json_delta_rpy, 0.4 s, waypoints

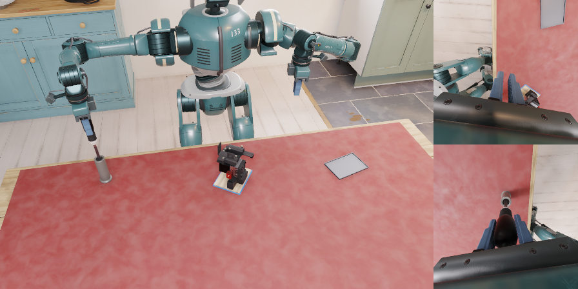R 353 -503 263, 0 0 -100, -99 -17 0, 34. L 286 269 273, 0 0 -100, 98 -18 0, 11. Base. Camera 1342 -214 1029, -73 12 -68, 17 99 -1

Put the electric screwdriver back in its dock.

{"right": {"position": {"x": 0.0, "y": 0.2, "z": -46.6}, "rotation": {"roll": 0.0, "pitch": -0.1, "yaw": 0.1}, "grip": 0.00}, "left": {"position": {"x": -0.3, "y": -0.1, "z": -0.1}, "rotation": {"roll": 0.0, "pitch": 0.0, "yaw": 0.1}}}
